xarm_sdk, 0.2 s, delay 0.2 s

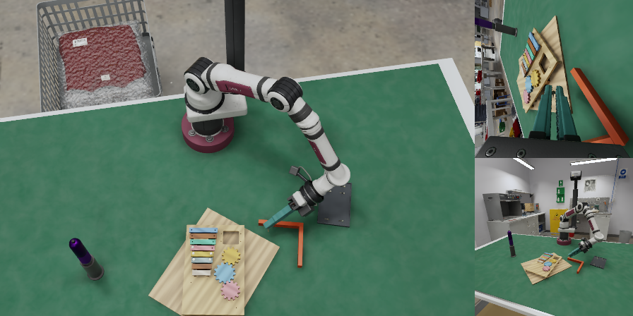R 383 128 64, 22 -78 -59, -29 52 -80, 6. Camera 978 -49 1504, -50 7 -87, 16 99 -1
arm.set_servo_cartesian([382.8, 127.5, 63.7, -126.1, -6.3, -159.9])
arm.set_gripper_position(66)

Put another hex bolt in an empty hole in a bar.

arm.set_servo_cartesian([393.3, 79.3, 69.9, -122.7, -27.6, -144.7])
arm.set_gripper_position(1)
